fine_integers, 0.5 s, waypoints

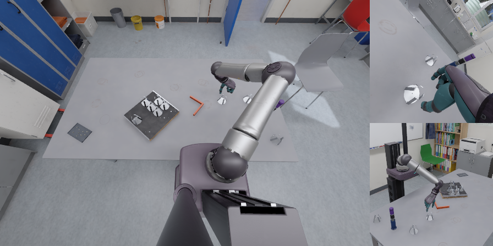R 594 -143 115, -12 -1 -99, 7 -100 0, 43, tips 15 7 125, 15 87 125, 7 44 74, -10 40 66, -21 39 59. Base. Camera 3 154 849, 41 1 -91, 1 -100 0
59384,-14280,11485,31289,1019,-1913,4343,1487,688,12483,1496,8707,12542,663,4353,7411,-1007,3977,6585,-2129,3936,5941,0,0,0

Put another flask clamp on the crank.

59364,-14173,5108,30894,991,-4835,4341,1482,689,12483,1497,8726,12542,664,4354,7422,-1012,3994,6573,-2140,3937,5982,-8,17,1
